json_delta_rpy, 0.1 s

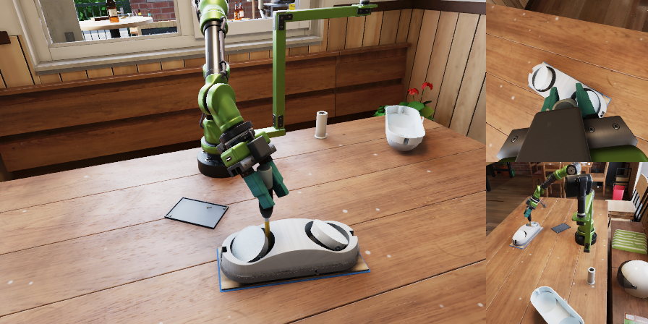R 468 -3 179, 52 33 -79, 50 -87 -4, 35. Camera 967 -203 556, -84 24 -49, 30 95 -5

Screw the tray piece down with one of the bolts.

{"arm": {"position": {"x": 0.3, "y": 0.1, "z": -0.7}, "grip": 0.00}}
